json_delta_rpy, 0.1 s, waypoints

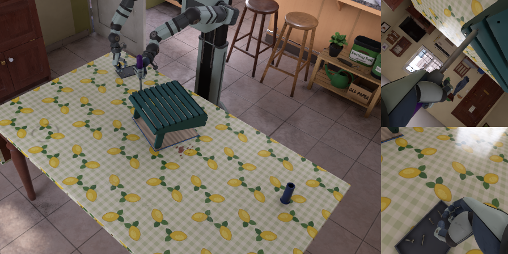R 524 -213 39, -46 47 -76, 84 -5 -54, 3, tips 14 28 91, 15 51 92, 6 36 62, -8 34 55. L 752 195 303, 50 86 -13, -85 51 11, 0, tips 29 -52 87, 16 -30 59, 5 -29 58, -8 -26 55. Base. Camera 1823 1338 1449, -58 -44 -69, -65 75 7

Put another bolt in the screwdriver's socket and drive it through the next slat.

{"right": {"position": {"x": -1.3, "y": 1.5, "z": -2.0}, "rotation": {"roll": -2.7, "pitch": -2.3, "yaw": -1.3}, "thumb": {"thumb_x": 0.1, "thumb_y": -0.1, "thumb_z": 0.0}, "index": {"index_x": 0.0, "index_y": 0.0, "index_z": -0.1}, "middle": {"middle_x": 0.0, "middle_y": 0.0, "middle_z": 0.2}, "ring": {"ring_x": 0.0, "ring_y": 0.0, "ring_z": 0.1}}, "left": {"position": {"x": 0.0, "y": 0.0, "z": -6.0}, "rotation": {"roll": -0.2, "pitch": 0.0, "yaw": -0.1}, "thumb": {"thumb_x": -0.1, "thumb_y": -1.5, "thumb_z": -1.1}, "index": {"index_x": 2.0, "index_y": -8.9, "index_z": -11.0}, "middle": {"middle_x": 0.3, "middle_y": -9.0, "middle_z": -10.0}, "ring": {"ring_x": -0.6, "ring_y": -9.3, "ring_z": -11.1}}, "base": {"forward": 0.5, "left": 0.4, "turn_left": 0.0}}
